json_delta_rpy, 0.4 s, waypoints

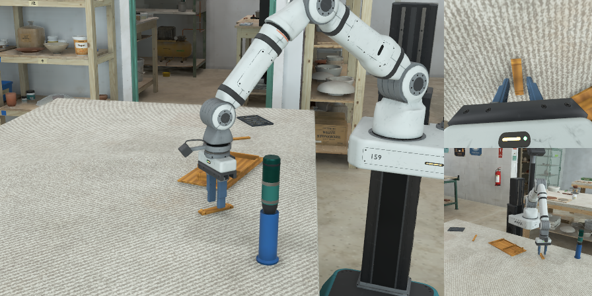R 523 -389 789, 0 -1 -100, -59 -81 1, 36. Base. Camera 1741 105 1335, -89 -35 -30, -37 93 1

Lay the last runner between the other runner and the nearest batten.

{"arm": {"position": {"x": 1.2, "y": -1.9, "z": -15.7}}, "base": {"forward": -0.2, "left": 0.0, "turn_left": 0.0}}
